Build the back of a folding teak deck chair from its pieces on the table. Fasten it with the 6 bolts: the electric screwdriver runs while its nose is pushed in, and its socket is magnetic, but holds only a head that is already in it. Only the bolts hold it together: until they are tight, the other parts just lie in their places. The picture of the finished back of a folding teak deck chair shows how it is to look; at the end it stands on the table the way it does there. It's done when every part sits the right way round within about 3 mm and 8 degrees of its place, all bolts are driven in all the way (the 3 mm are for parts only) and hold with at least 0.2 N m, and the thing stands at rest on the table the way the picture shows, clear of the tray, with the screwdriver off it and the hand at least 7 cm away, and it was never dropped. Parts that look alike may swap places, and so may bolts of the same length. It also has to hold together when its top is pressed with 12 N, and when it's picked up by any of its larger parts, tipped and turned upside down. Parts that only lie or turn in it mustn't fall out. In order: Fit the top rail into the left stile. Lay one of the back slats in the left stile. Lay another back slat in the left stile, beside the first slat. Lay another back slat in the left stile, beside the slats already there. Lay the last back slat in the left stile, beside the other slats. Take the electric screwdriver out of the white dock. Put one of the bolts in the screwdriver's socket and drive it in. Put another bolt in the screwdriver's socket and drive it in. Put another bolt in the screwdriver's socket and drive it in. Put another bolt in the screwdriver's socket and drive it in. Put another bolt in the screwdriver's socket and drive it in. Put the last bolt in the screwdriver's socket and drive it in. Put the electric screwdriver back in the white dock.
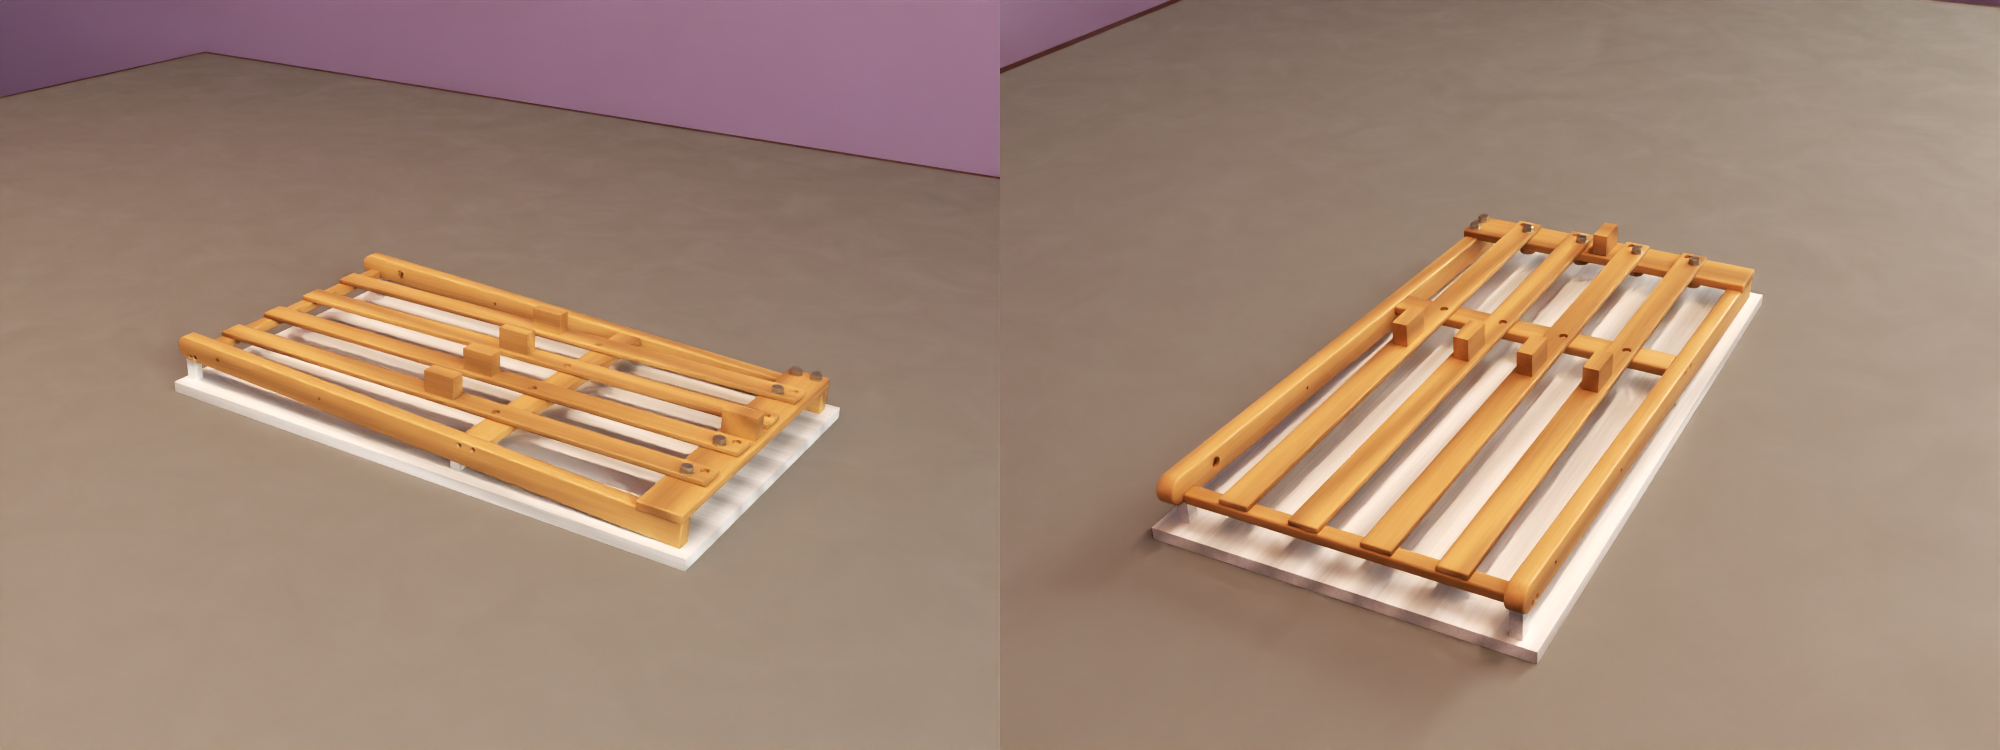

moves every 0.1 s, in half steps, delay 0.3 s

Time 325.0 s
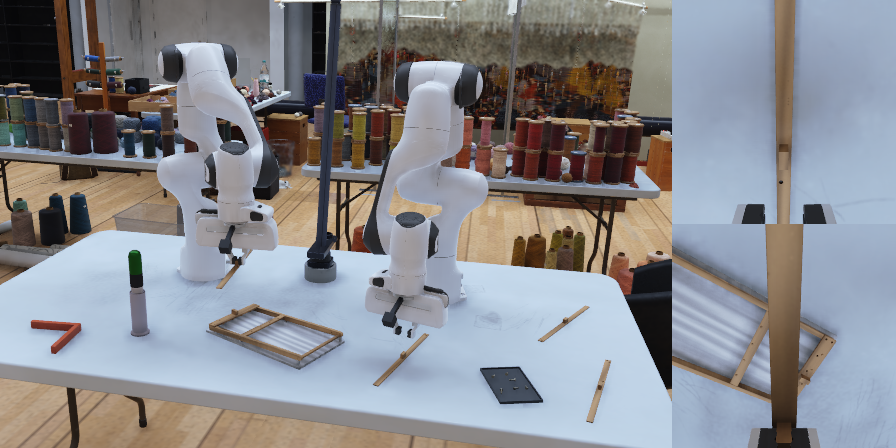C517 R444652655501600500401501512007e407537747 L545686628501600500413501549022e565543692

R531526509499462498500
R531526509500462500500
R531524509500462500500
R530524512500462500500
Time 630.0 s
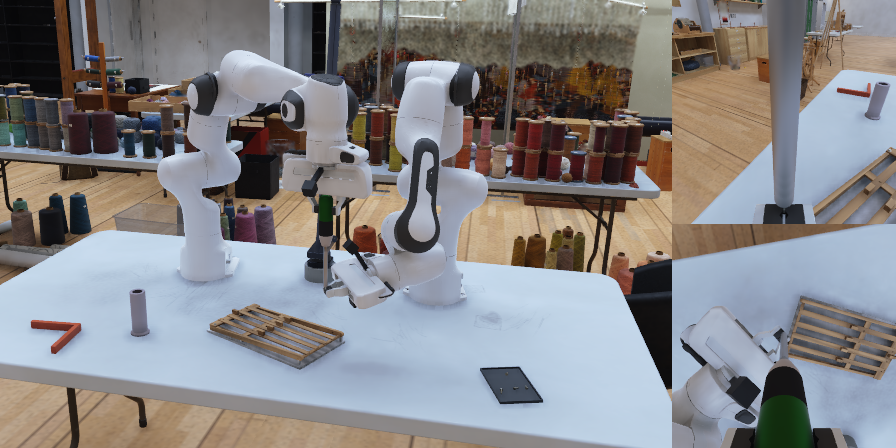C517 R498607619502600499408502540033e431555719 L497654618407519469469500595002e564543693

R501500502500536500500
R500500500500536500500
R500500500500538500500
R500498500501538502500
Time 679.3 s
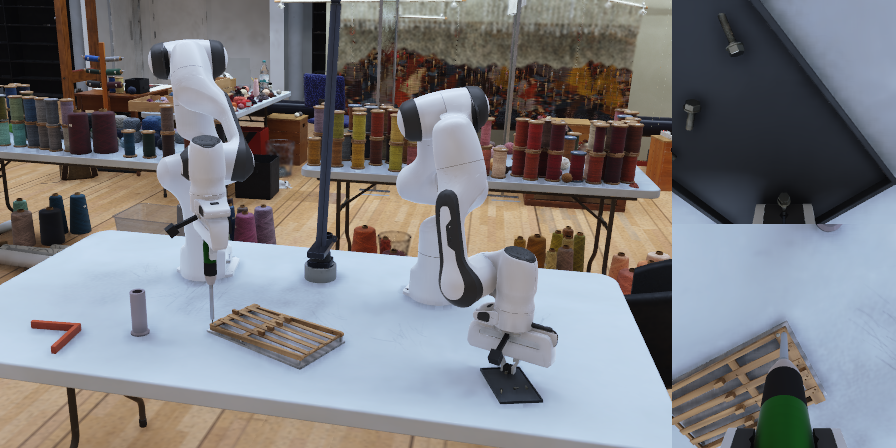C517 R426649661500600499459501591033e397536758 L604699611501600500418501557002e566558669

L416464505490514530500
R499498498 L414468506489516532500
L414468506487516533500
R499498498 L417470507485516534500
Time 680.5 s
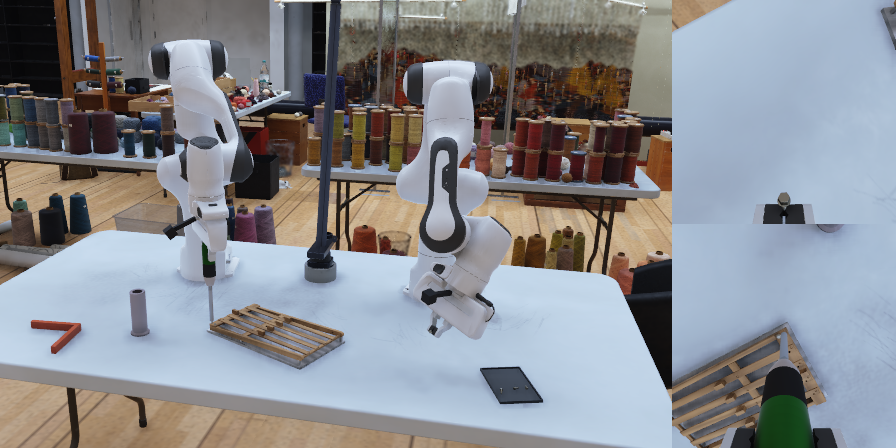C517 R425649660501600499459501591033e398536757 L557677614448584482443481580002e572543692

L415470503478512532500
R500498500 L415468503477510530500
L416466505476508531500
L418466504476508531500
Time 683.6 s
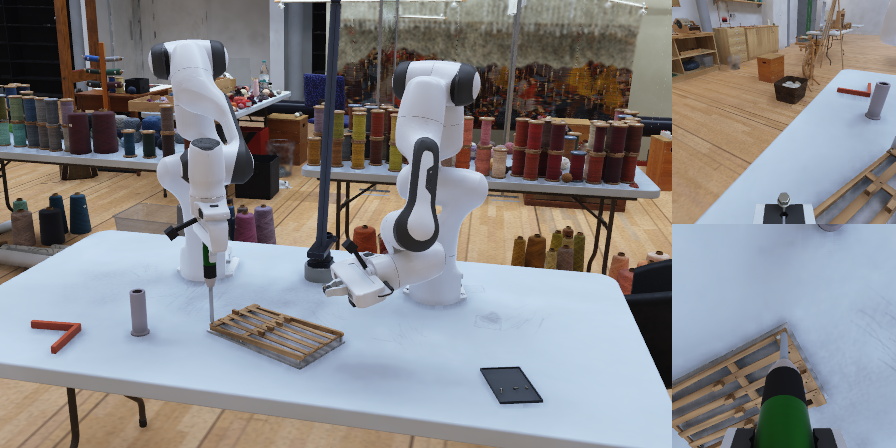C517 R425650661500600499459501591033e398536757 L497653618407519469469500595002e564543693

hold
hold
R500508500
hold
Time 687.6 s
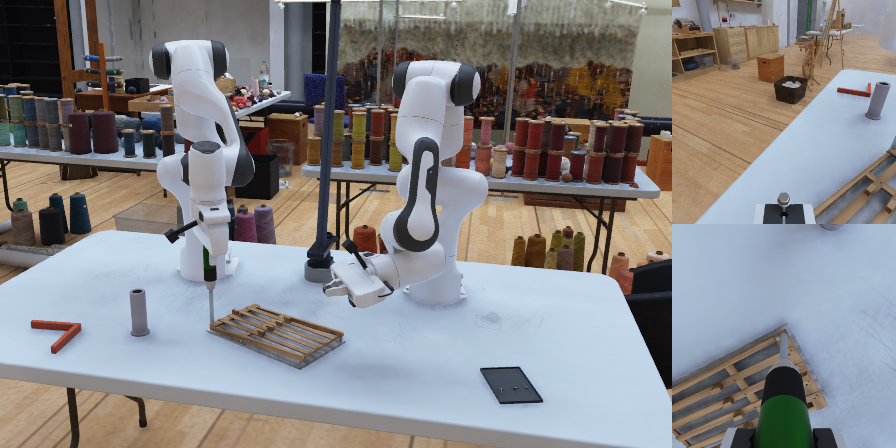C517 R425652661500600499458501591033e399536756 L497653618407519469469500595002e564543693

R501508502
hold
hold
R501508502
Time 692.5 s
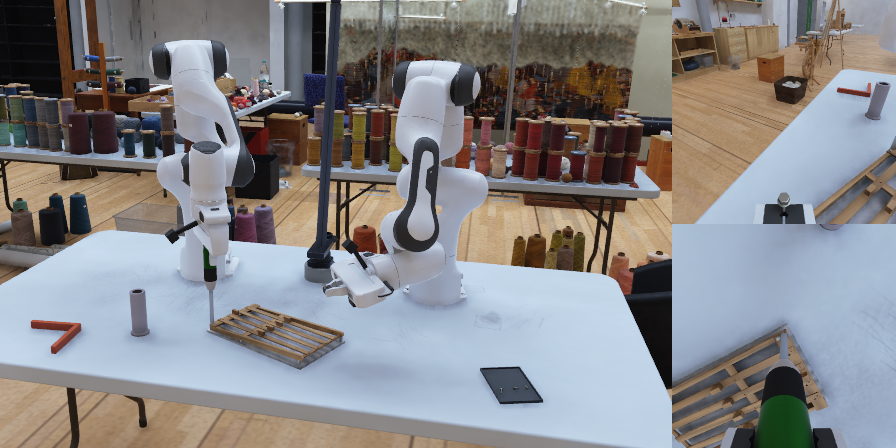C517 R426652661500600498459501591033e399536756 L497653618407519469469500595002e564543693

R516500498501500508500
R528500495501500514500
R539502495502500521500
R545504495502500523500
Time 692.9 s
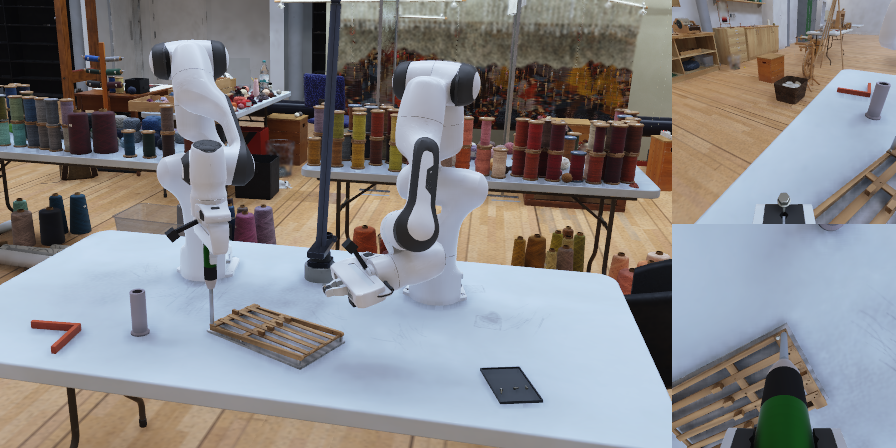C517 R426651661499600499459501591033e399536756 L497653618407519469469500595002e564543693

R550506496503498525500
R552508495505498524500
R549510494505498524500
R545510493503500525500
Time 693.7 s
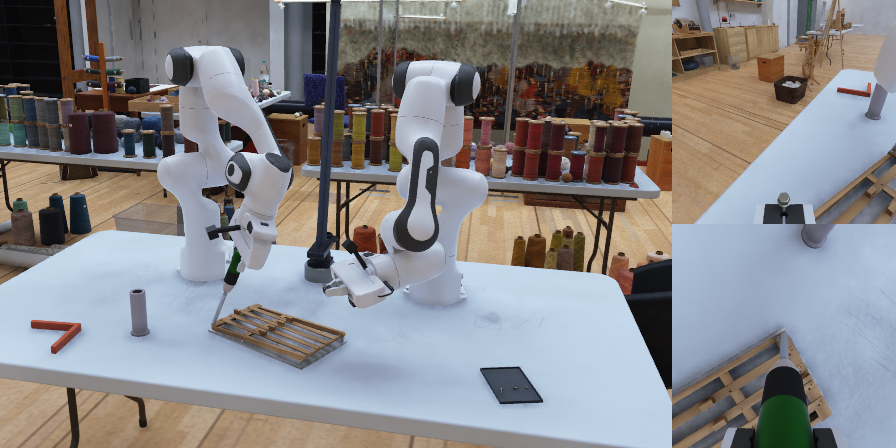C517 R443654658462592504463480591033e413539742 L497653618407519469469500595002e564543693

R502480499501500502500
R505468496
R518452485499500496500
R533440474497500488500
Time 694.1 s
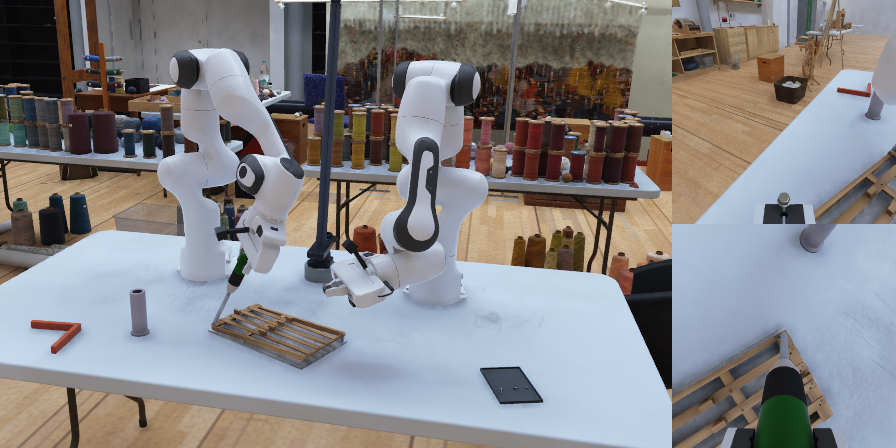C517 R446655658457590505463477590033e416540739 L497653618407519469469500595002e564543693

R552430463496500480500
R565428457497500475500
R567430452495500472500
R565432451495500472500
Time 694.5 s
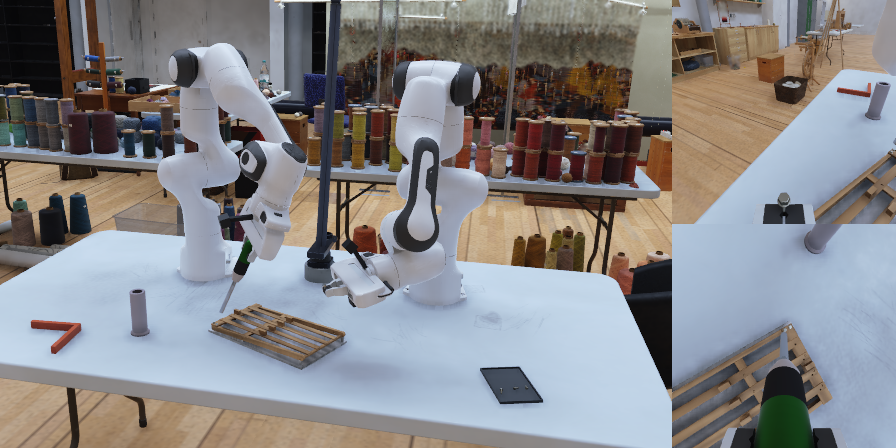C517 R451644654462592504462480590033e415540741 L497653618407519469469500595002e564543693

R562430450495500470500
R564430449495500470500
R564430449494500472500
R564432449495500476500
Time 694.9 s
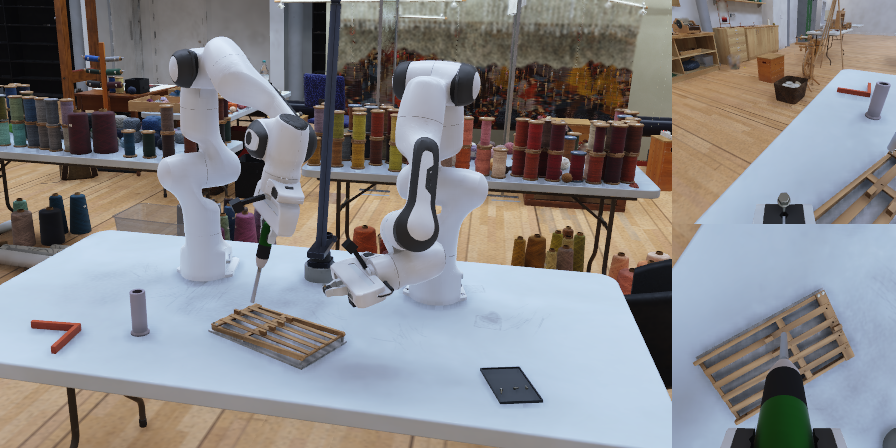C517 R464630645481598502459490591033e415540740 L496653618407519469469500595002e564543693

R563430452496500484500
R559432453
R564432454
R565434451
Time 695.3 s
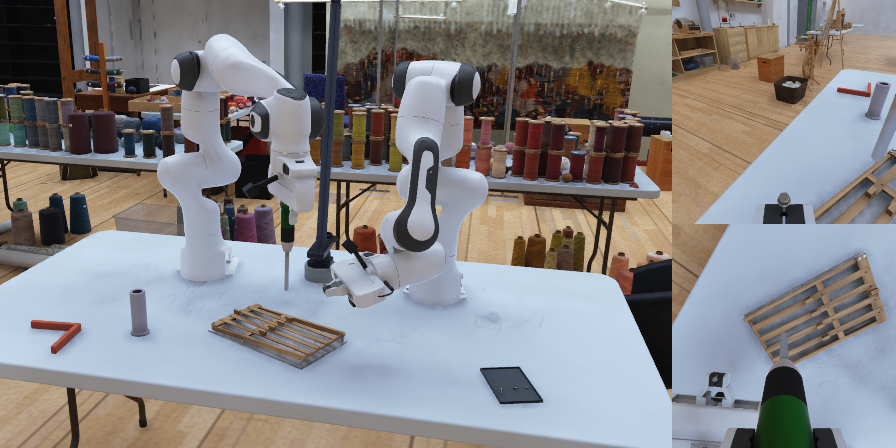C517 R478615634499600499458501591033e417541737 L497653618407519469469500595002e564543693

R563442452
R556454457e551550448
R538484470
R520510486
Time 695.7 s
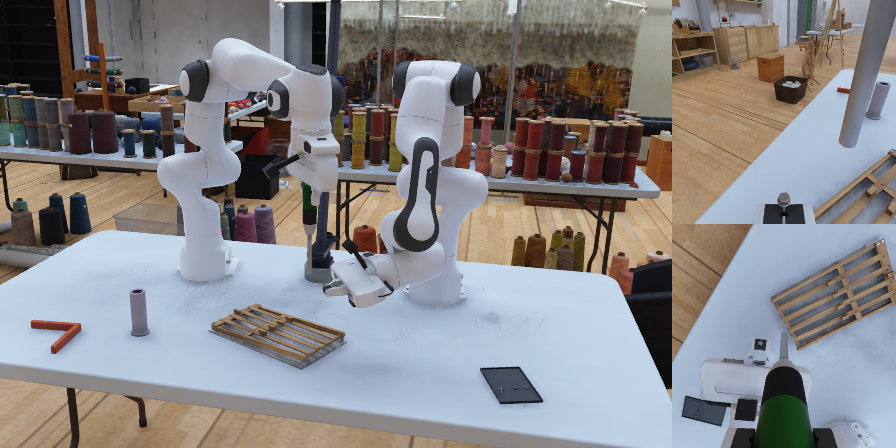C517 R491601624500600499458501591033e425548727 L497653618407519469469500595002e564543693

R504516494
L500500500
hold
hold
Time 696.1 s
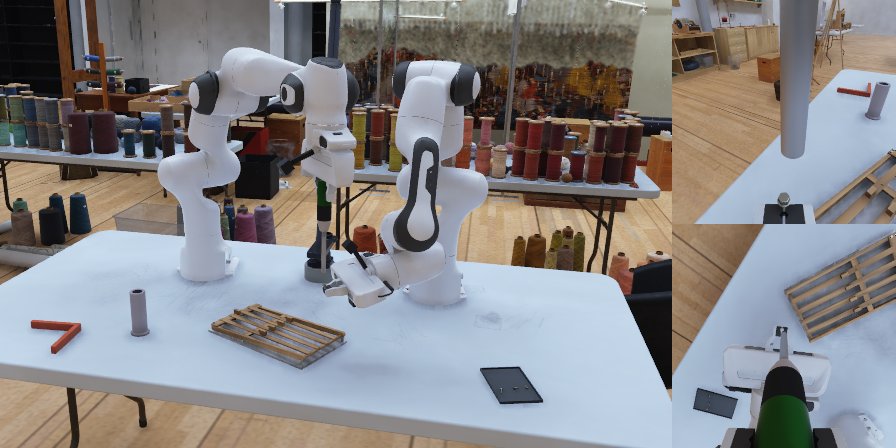C517 R497599619500600498458502591033e432555719 L496653618407519469469500595002e564543693

hold
R499498498
hold
hold
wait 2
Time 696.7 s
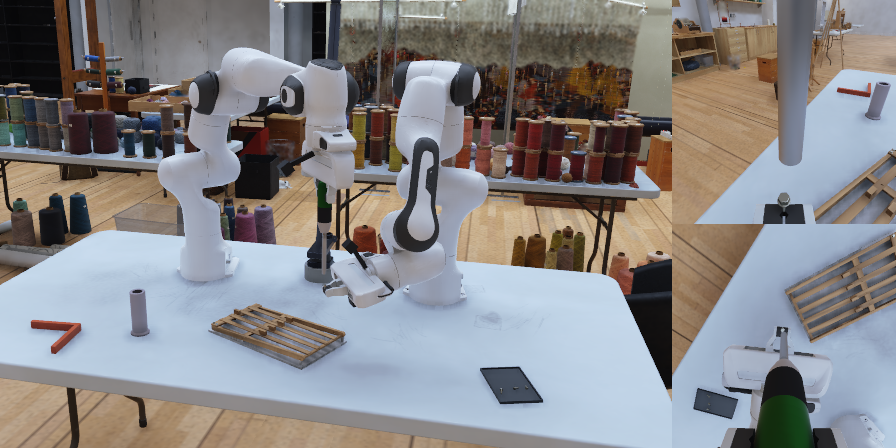C517 R497599619501600498458502591033e432555719 L497653618407519469469500595002e564543693

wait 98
R500500500
R500502500
R502508499
R502514499
R502520499
R502520499
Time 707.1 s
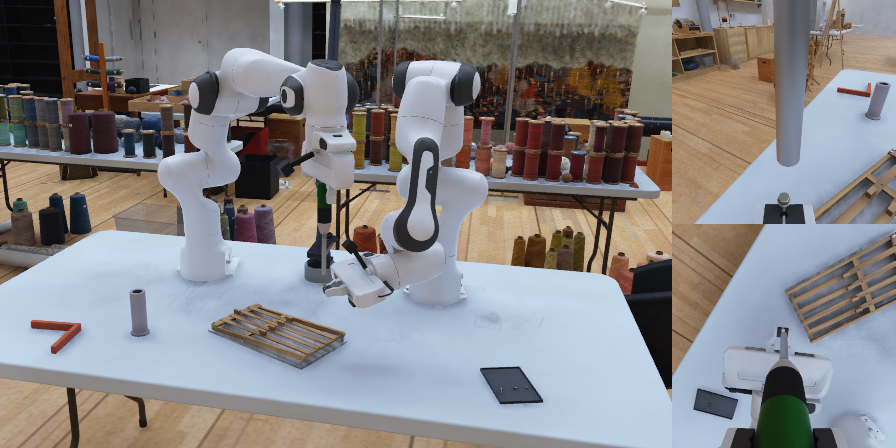C517 R497600619500600498458502591033e432555719 L496653618407519469469500595002e564543693

R502516499
R500510500
R498506501 L500498500
R500502500
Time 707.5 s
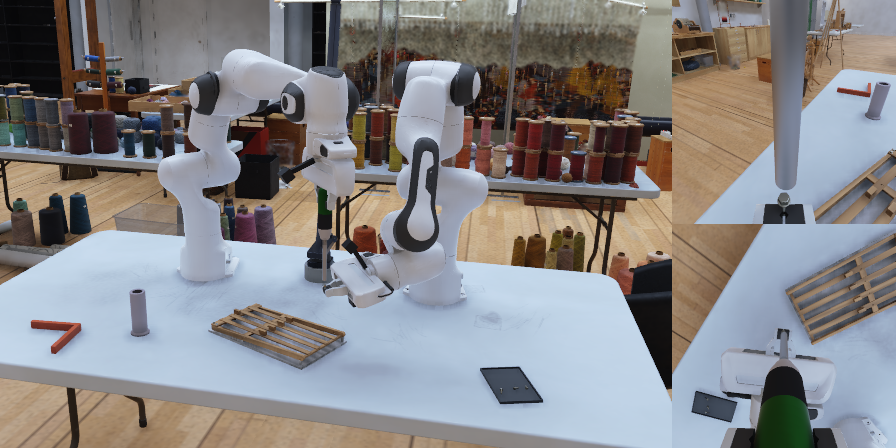C517 R498604619500600498458502591033e432555719 L496653618407519469469500595002e564543693

R500502500
R500502500
R500502500
R500502500
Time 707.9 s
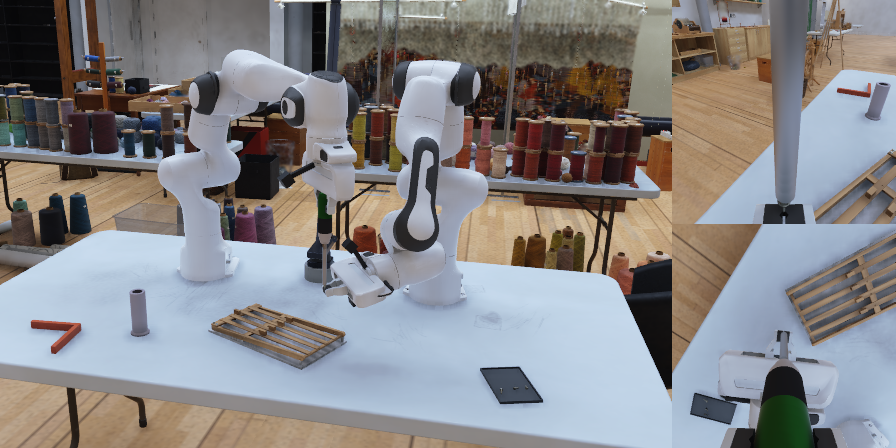C517 R498606619501600498458502591033e432555719 L497653618407519469469500595002e564543693

R500502500500498500500
R500502500500492500500
R500500500500484500500
R500500500501474502500
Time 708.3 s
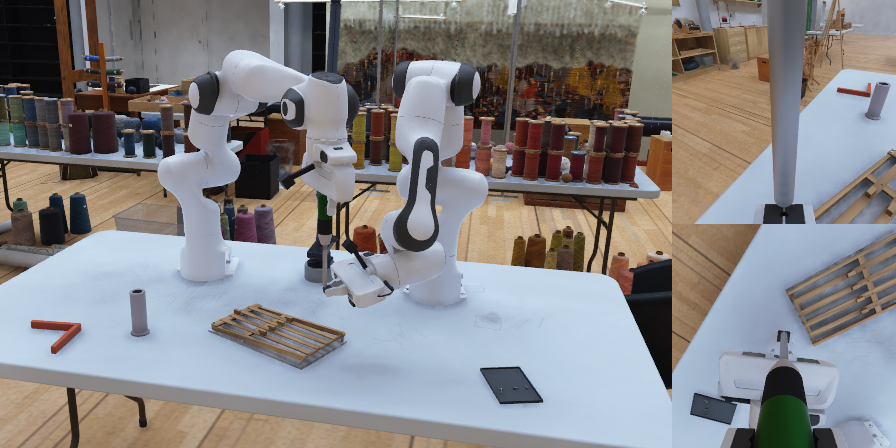C517 R498606619501600498458502591033e432555719 L496653618407519469469500595002e564543693

R500500500501466502500
R500502500500462500500
R500502500500462500500
R500502500500462500500
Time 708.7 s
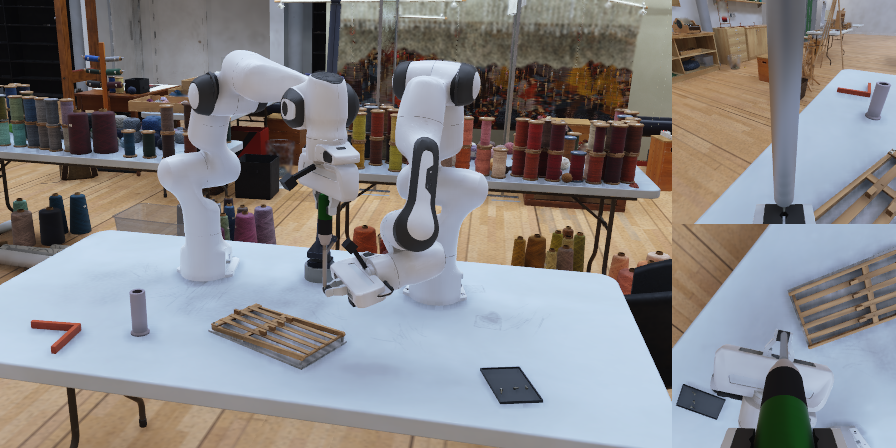C517 R498606619501600498445502584033e432555719 L496653618407519469469500595002e564543693

R500502500500462500500
R500502500500462500500
R500502500500462500500
R500502500500462500500
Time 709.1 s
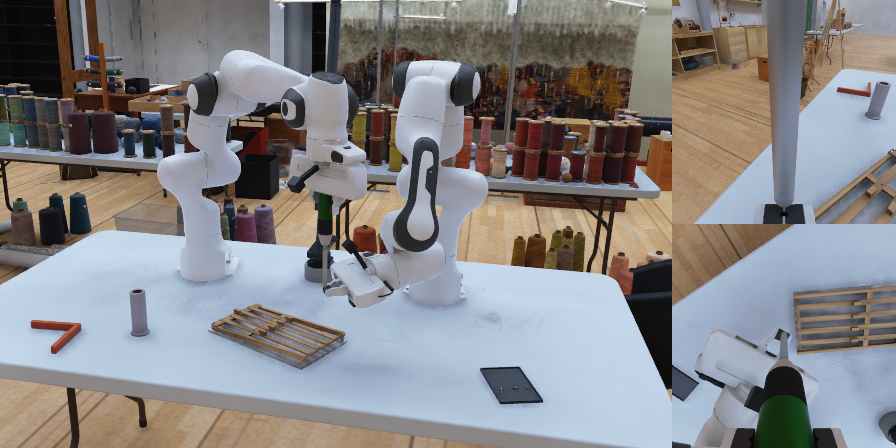C517 R498606619501600498424502565033e431555719 L496653618407519469469500595002e564543693

R500500500500462500500
R500502500500462500500
R500502500500462500500
R497502499502462499500
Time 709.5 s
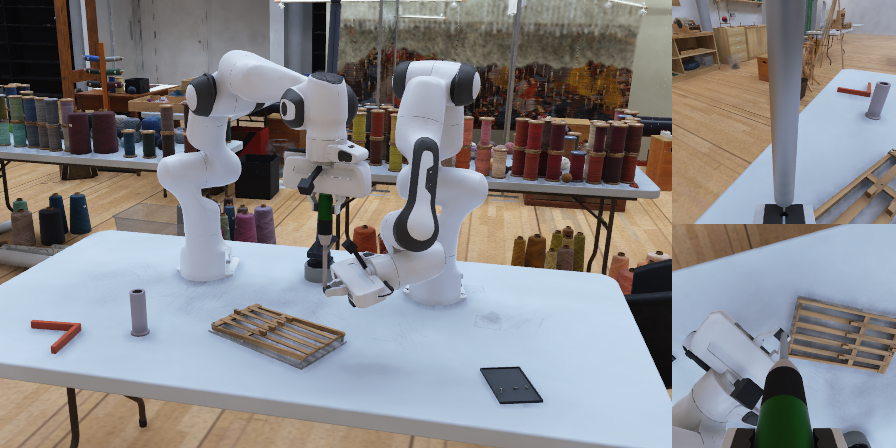C517 R498606619501600499409502541033e430555718 L496653618407519469469500595002e564543693

R500498500500462500500
R500500500500462500500
R500500500500464500500
R500500500500464500500
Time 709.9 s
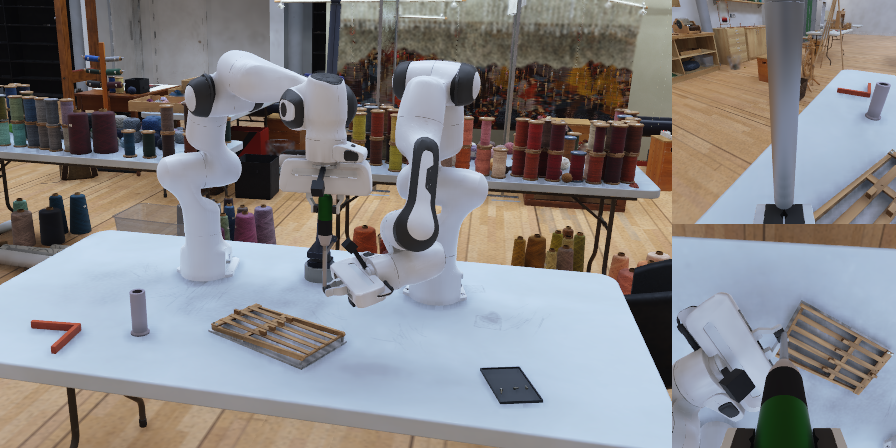C517 R497607619501600499401502513033e429555718 L496653618407519469469500595001e564543693

R501500502500470500500
R500502500500484500500
hold
hold
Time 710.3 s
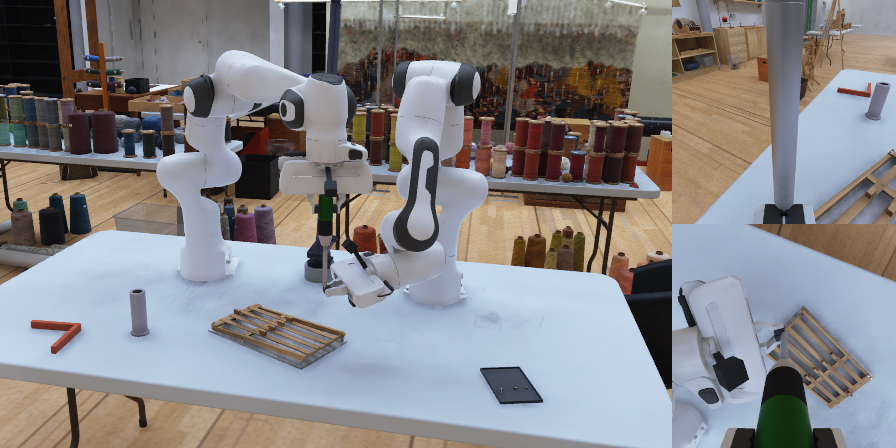C517 R497607619501600499401501486033e429555717 L496653618407519469469500595002e564543693

R500500500500500500500
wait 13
L500500500500500500514
L500500500500500500510
hold
R500500500
hold
hold
hold
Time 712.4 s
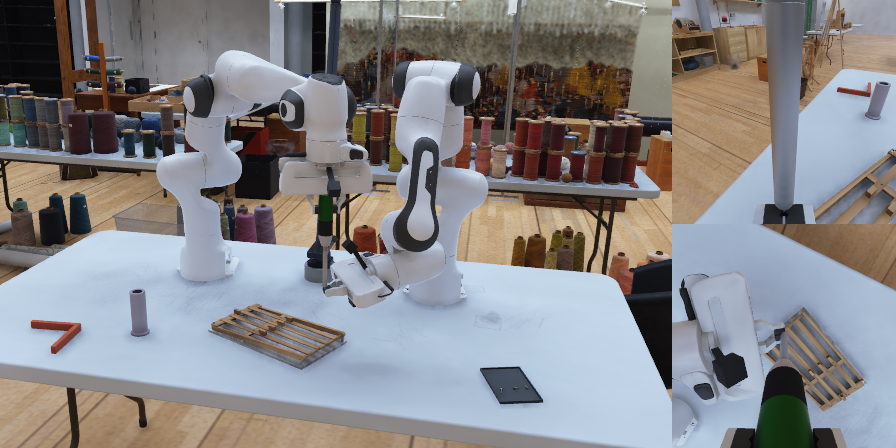C517 R497607619501600500402501482033e429555717 L496653618407519469469500595002e564543693

hold
hold
hold
hold
hold
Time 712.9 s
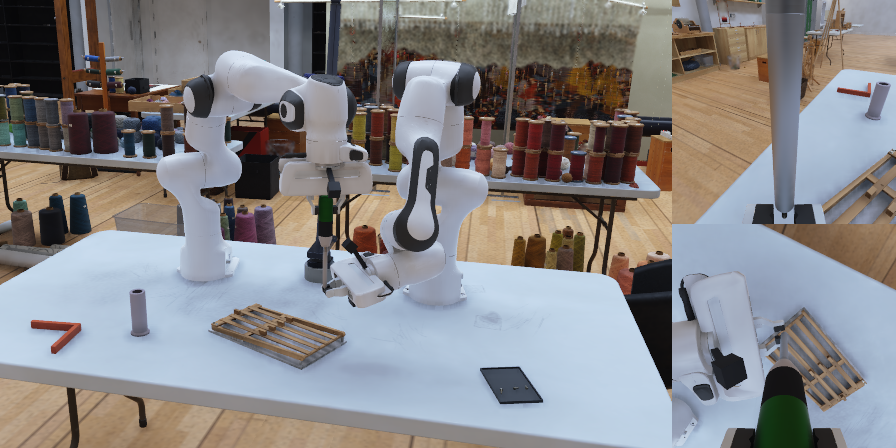C517 R497607619501600500402501482033e429555717 L496653618407519469469500595012e564543693

hold
R500496500
R500490500
R500486500
R500482500
R500478500
R500476500
R500478500
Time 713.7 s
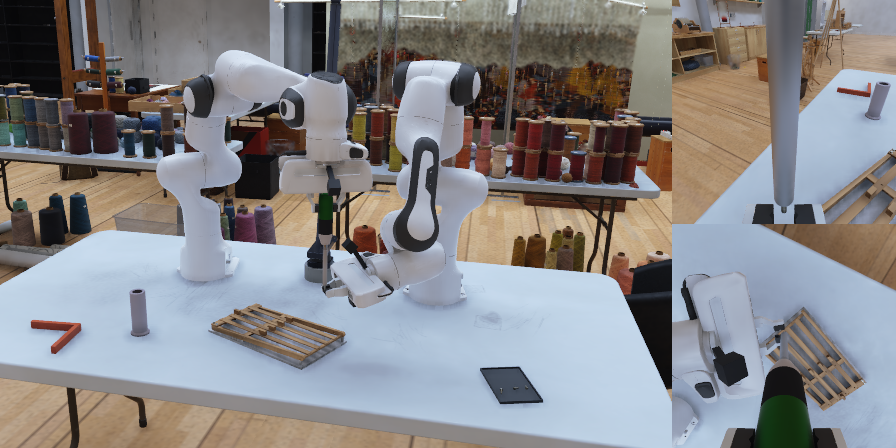C517 R497606619501600500402501482033e429555717 L496653618407519469469500595012e564543693

R500484500
hold
hold
hold
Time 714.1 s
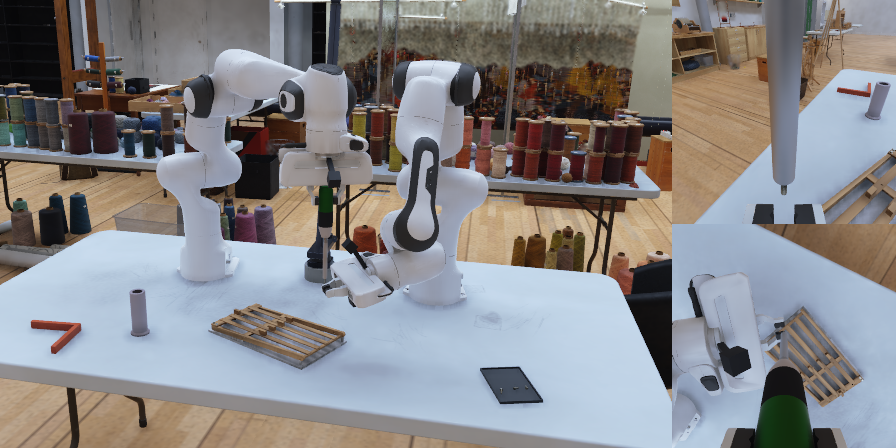C517 R497602619501600500402501482033e429555717 L496653618407519469469500595012e564543693

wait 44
R494502502 L505498502
R485506510 L519496505
R470516522 L540496508
R453526538 L562500504501500497500
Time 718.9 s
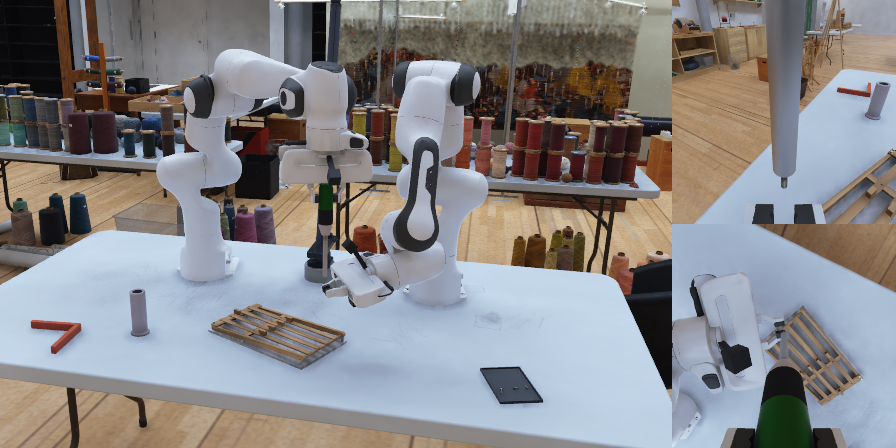C517 R497601619501600500402501482033e429556717 L496653618407519469469500595012e564543693

R437536548 L578508497503500492500
R428542556 L588516489503500481500
R425544560 L590524484506500472500
R422544558 L587526481508502467500
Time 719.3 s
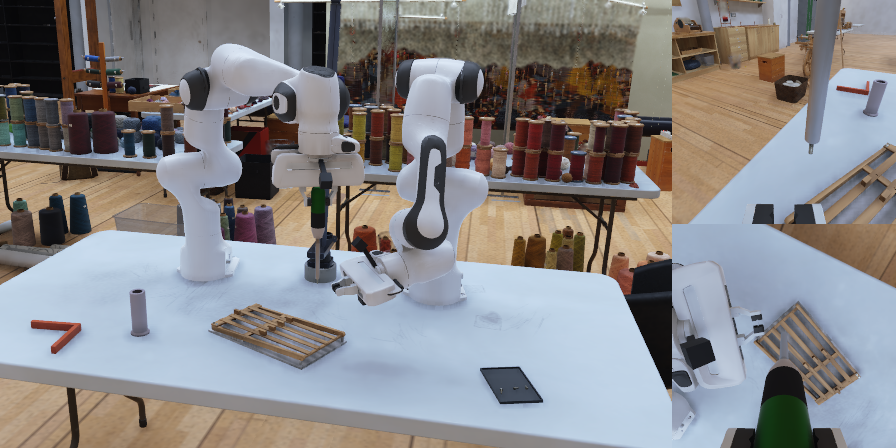C517 R492604623501600500402501482033e424550723 L504653619407520469469500595012e567542695

R419542557 L584528480510502464500
R419542557 L585528475509500462500
R419542557 L585528475511500461500
R419546557 L586530473511500461500
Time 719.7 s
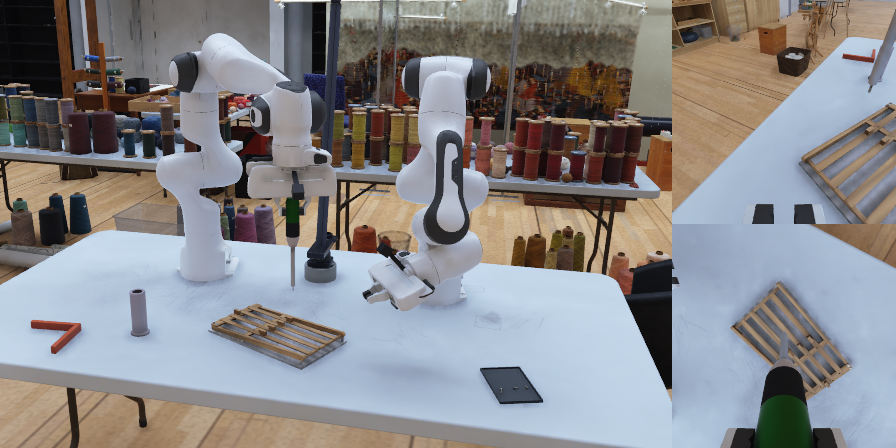C517 R476614635502600499402502481033e415541737 L522657616412537471469501595012e572540697

R419546557 L585530475509502462500
R421544561 L584530474509502462500
R423544562e467494554 L584528474509500462500
R423550560 L583528476509500462500
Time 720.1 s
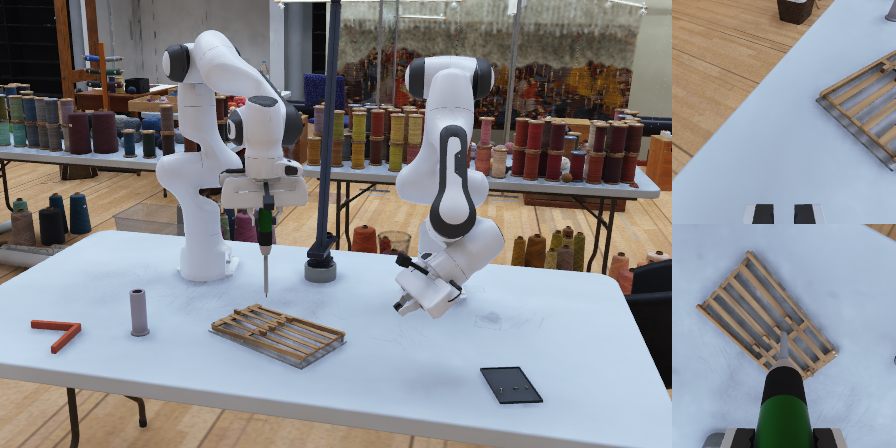C517 R459624647502600499402501481033e409537750 L540663612424560475471502596012e573540697

R429552554 L584528478509502462500
R438552546 L584528478511502461500e490512474
R453544533 L584528478511502461500
R471534520 L585526475509502462500
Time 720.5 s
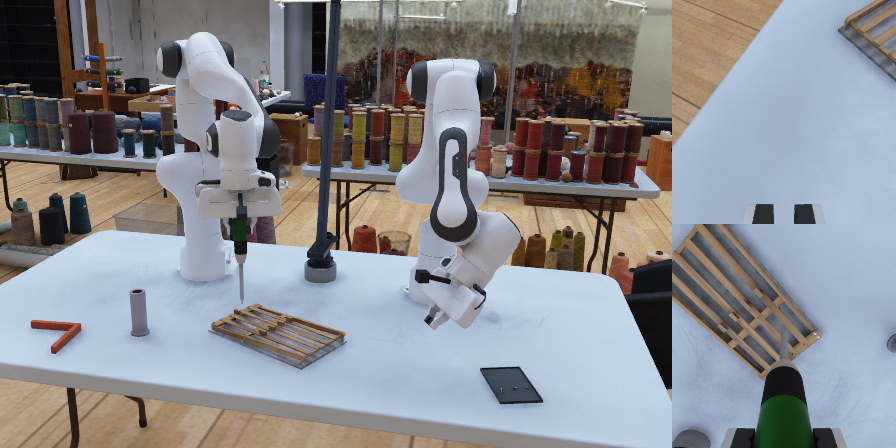C517 R443634659502600499402501482033e402535762 L558669607442579481472503596012e574542693

R490520506 L587526475509502462500
R496512501 L585526475509502462500
R500506500 L585528475509502462500
R502504499 L585530475510502464500
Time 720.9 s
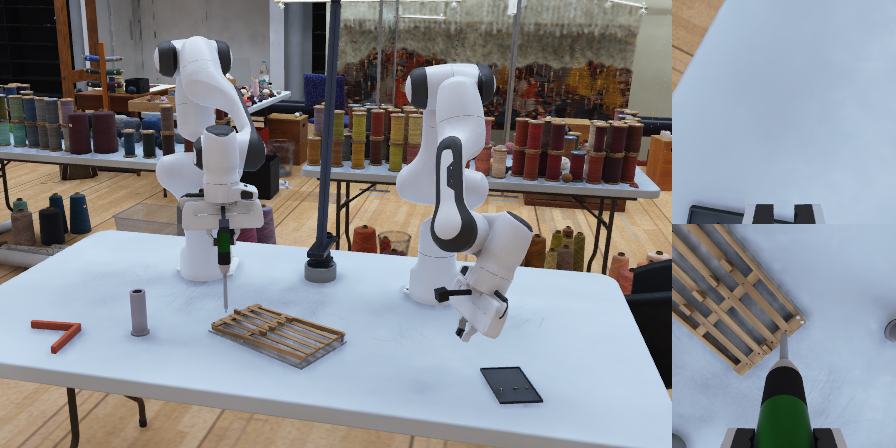C517 R433644667502600499402501482033e400536766 L576675602464593488475502597012e573545687

R502504499 L580534475509502469500
L577540476506502476500
L559542481502502484500
L535540491501500491500
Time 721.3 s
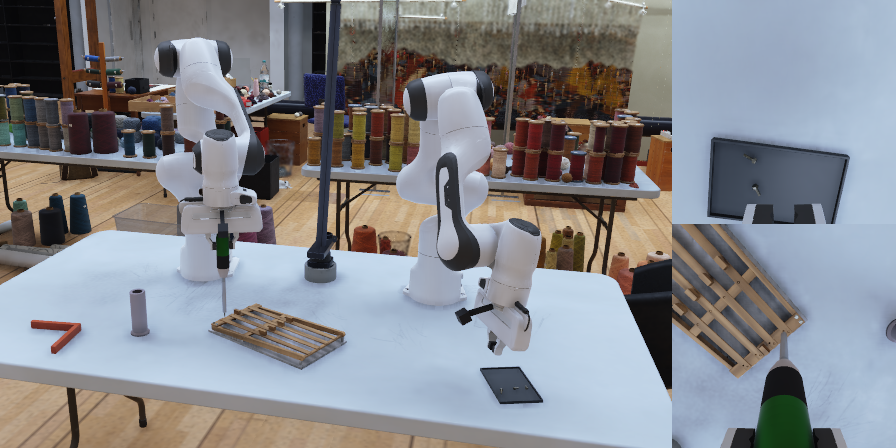C517 R432646667501600499402501482033e400535764 L594681597488599496477501597012e570550679

L509530496
L500518500
hold
hold
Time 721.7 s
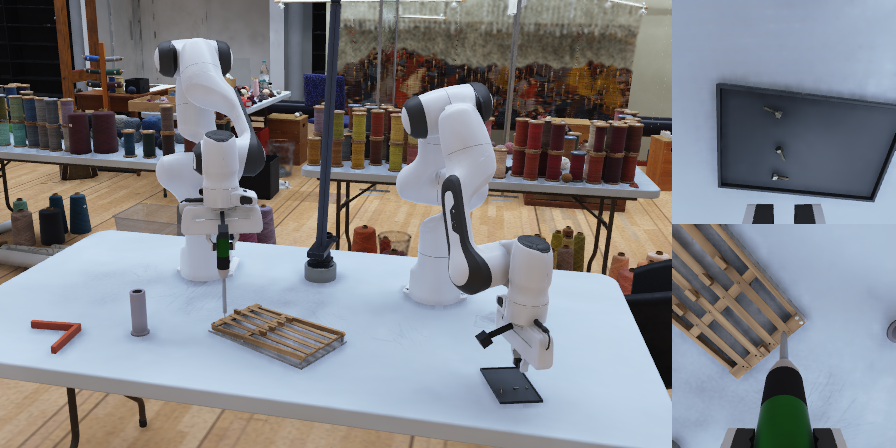C517 R432646667501600499402501482033e400535764 L606689594500600499478501598012e569557669

hold
hold
hold
hold
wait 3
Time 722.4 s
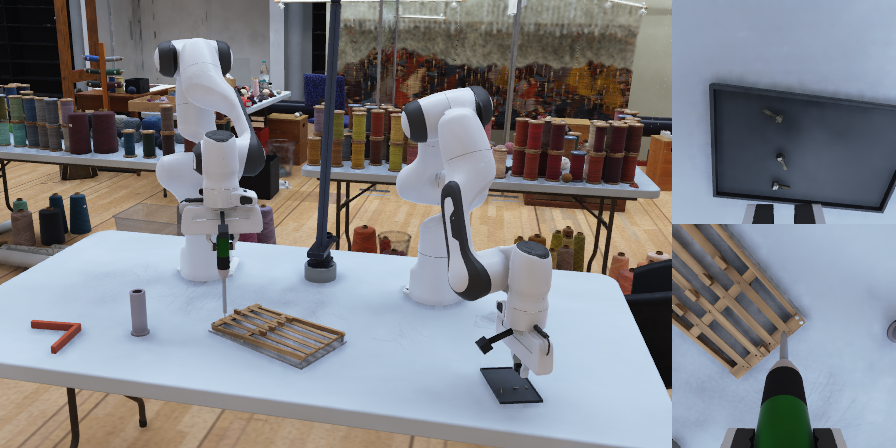C517 R432646667501600499402501482033e400535764 L606691594501600499478501598012e569559668

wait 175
R500500500 L500502500500498500500
L500506500500496500500
R501502502 L501514502500490500500
R501504502 L501520502500482500500
R500504500 L501528502500480500500
R500504500 L500530500500482500500
R500502500 L502528499500488500500
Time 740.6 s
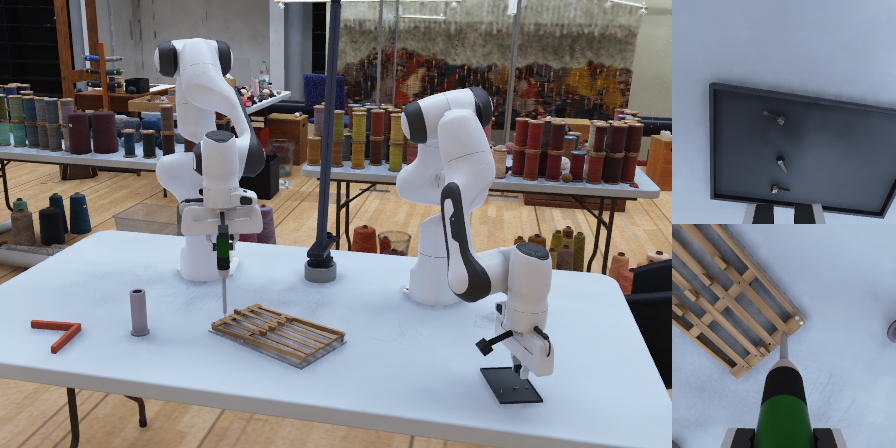C517 R432647667501600499402501482033e400535764 L606692594501600499475501597012e568559667

R501502502 L502522499
R500502500 L500514500
R500502500 L498508501
L499504498
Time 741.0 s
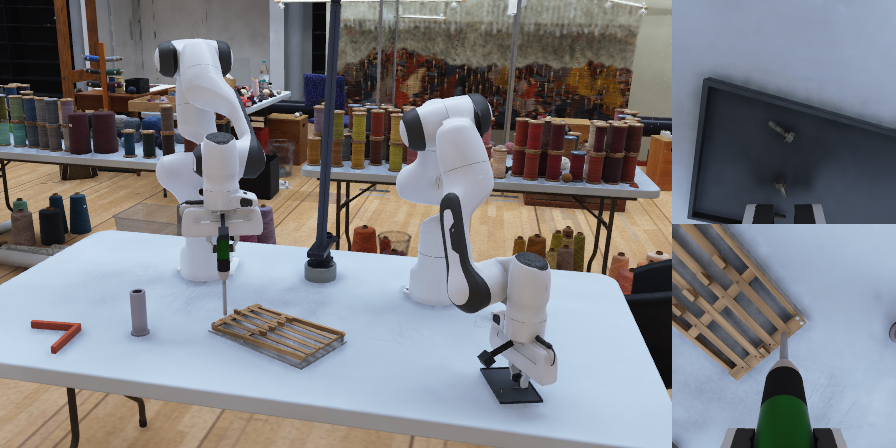C517 R432648667501600499402501482033e401535763 L606698594501600499463501593012e568563664

L500504500
hold
hold
L500500500500500500488
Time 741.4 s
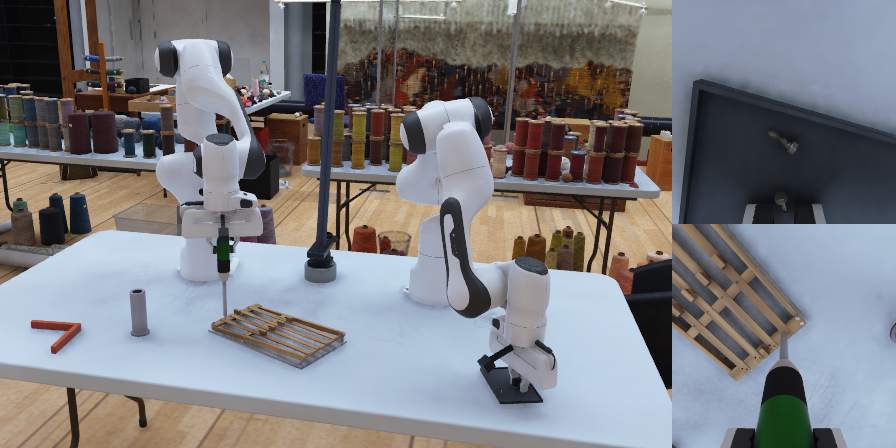C517 R432648667501600499402501482033e401535763 L606700594501600499462501593012e568565662

hold
hold
hold
hold
hold
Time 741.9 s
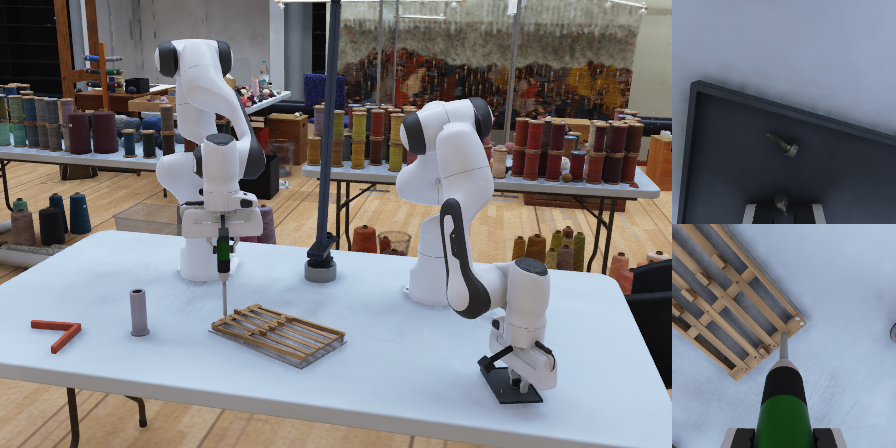C517 R432648667501600499402501482033e401535763 L606700594501600499462501593010e568565662

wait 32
R500500500 L500498500
R500502500 L498484501
R500504500 L492468501
R500506500 L468456506500500504500
